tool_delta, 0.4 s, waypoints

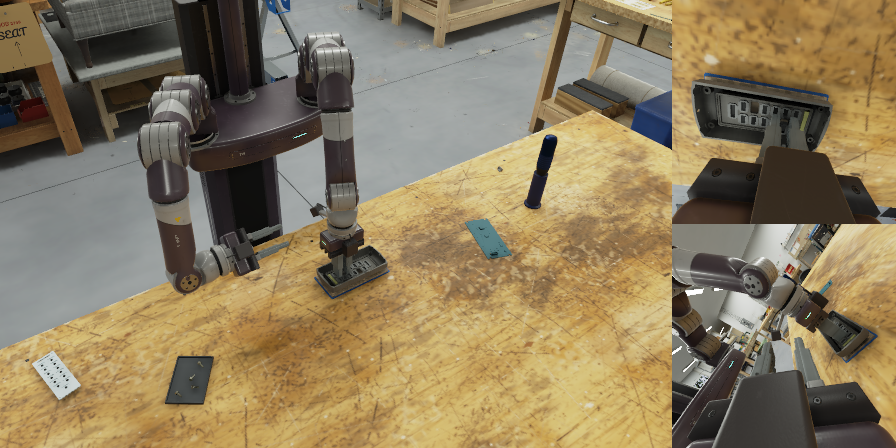R -132 838 943, 85 0 53, 37 71 -59, 30. L 10 972 977, 0 100 -1, -85 0 -53, 13. Base. Camera 1767, 0 65 76, 100 0 0

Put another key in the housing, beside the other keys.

R500500500500500500500 L500501504500500500487
